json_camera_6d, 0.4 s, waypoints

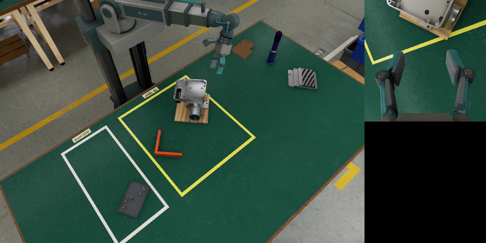R 167 -259 1332, -22 82 53, -32 -57 75, 62. Base. Camera 1185, -5 -55 -84
{"arm": {"position": [0.167, -0.259, 1.332], "rotation": [-0.920, 0.004, -0.393, -0.325, -0.570, 0.755], "gripper": 0.062}, "base": [0.000, 0.000, 0.000]}

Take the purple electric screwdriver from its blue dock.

{"arm": {"position": [0.264, -0.354, 1.358], "rotation": [-0.707, -0.073, -0.703, -0.657, -0.299, 0.692], "gripper": 0.062}, "base": [0.000, 0.000, 0.000]}
